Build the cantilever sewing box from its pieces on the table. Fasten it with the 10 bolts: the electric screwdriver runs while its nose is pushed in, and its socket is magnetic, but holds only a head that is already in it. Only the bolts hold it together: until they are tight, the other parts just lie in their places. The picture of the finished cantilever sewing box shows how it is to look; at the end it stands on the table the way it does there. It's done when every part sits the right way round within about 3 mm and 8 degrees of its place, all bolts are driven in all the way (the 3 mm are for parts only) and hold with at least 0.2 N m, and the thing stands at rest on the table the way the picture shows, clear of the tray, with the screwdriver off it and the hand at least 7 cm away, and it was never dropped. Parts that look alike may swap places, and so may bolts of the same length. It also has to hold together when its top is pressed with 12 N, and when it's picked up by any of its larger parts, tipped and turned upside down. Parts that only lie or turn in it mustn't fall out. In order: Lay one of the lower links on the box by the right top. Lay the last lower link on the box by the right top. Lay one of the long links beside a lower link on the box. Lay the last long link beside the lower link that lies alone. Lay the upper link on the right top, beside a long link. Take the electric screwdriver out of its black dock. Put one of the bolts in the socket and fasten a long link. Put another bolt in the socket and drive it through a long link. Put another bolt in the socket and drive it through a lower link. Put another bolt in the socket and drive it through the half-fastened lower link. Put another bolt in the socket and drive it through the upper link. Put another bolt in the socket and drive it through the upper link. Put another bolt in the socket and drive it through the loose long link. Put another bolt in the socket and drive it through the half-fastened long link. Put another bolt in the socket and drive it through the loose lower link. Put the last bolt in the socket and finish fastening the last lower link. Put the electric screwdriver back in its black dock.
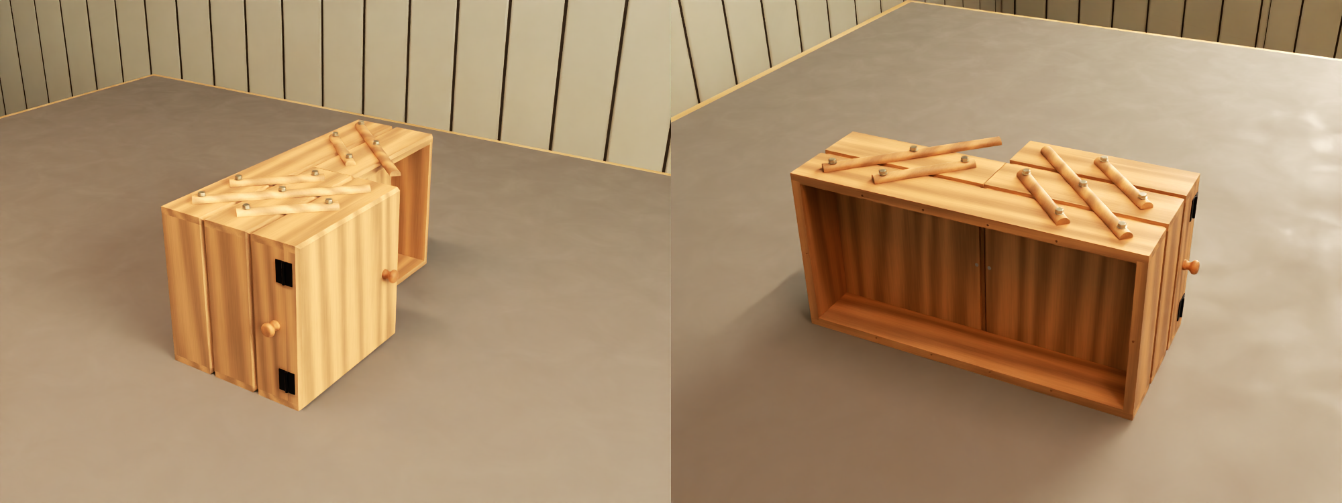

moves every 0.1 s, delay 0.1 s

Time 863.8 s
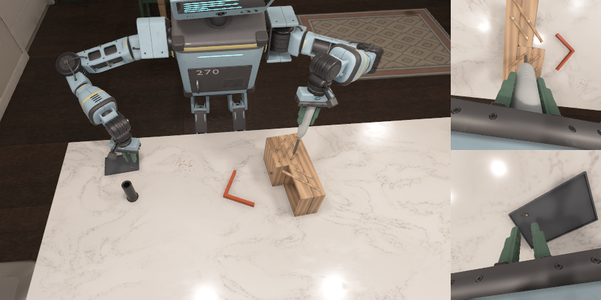C553 R393777448499600499400500509019e345697503 L564705437488598482401486491032e624681494

hold
hold
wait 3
R499501499
R499504498 L500500500
R500508498500499500500 L500503500
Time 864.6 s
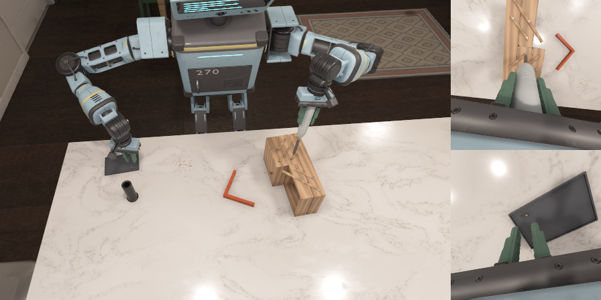C553 R392777448499600499400499509019e345697503 L564705437488598482401486491032e624681494

R501512498500498500500 L500506500
R500514497e502505495 L500506500
R499515497500499500500 L500505500
R499512497500499500500 L501504500
R500510500 L501503500
